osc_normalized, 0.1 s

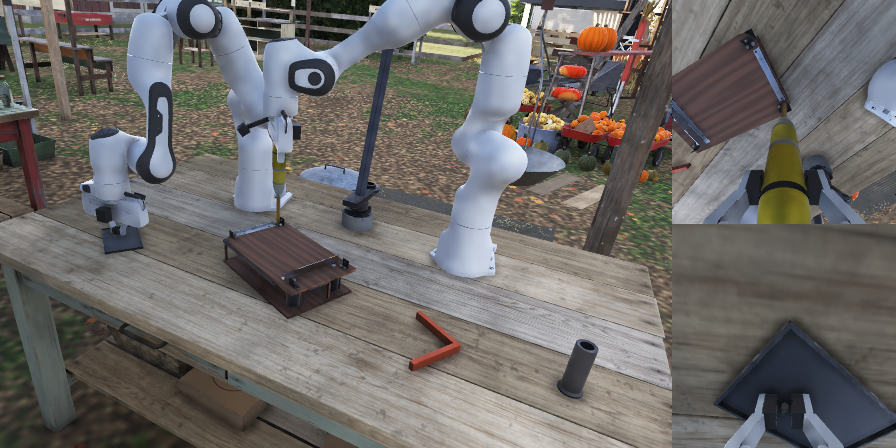R 474 -536 17, 0 0 -100, -11 99 0, 11. L 275 -128 277, 0 1 -100, -75 -66 -1, 34. Camera 1263 511 648, -82 -38 -43, -45 89 8

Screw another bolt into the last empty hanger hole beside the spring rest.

[0.000, 0.000, 0.000, 0.000, 0.000, 0.000, 0.73, 0.000, 0.000, 0.000, 0.000, 0.000, 0.000, 1.00]
